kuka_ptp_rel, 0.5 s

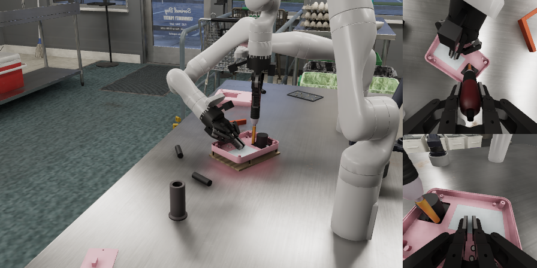R joints 11 80 -37 50 -7 94 129, 418 26 48, -80 29 -52, 34 94 0, 8. L joints 58 28 14 93 -8 59 -48, 373 -27 189, 1 -2 -100, 12 -99 2, 29. Camera 152 1186 579, 29 -87 -39, -95 -32 0

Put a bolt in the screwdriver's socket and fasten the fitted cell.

R: GRIP(8.9)
L: PTP_REL {A1 -0.01, A2 -0.54, A3 0.07, A4 -0.78, A5 0.21, A6 1.29, A7 -0.13}
L: GRIP(0.0)
